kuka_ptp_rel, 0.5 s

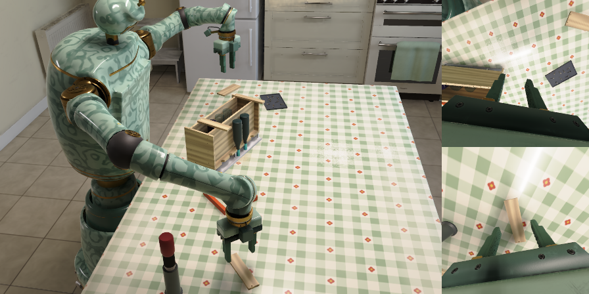R joints 106 49 -123 64 -95 78 -140, 580 -440 823, 0 0 -100, 78 63 0, 63. L joints 110 79 -83 122 146 -128 60, 398 369 1013, 0 0 -100, 50 87 0, 43. Torso joints 259. Base. Camera 739 -1306 1723, -19 82 -54, 98 20 -4

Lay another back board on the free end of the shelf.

R: PTP_REL {A1 -1.32, A2 -0.77, A3 0.36, A4 -3.43, A5 1.21, A6 0.51, A7 -2.26}
